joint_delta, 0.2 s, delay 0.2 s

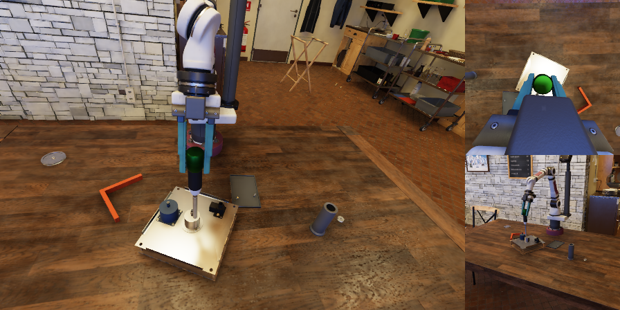R joints 7 11 99 -16 59 -15, 441 -53 1043, 34 -4 -94, -12 -99 0, 34. Camera 755 -66 1329, -75 20 -62, 17 98 11

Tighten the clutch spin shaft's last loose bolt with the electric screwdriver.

R499521552531409521467
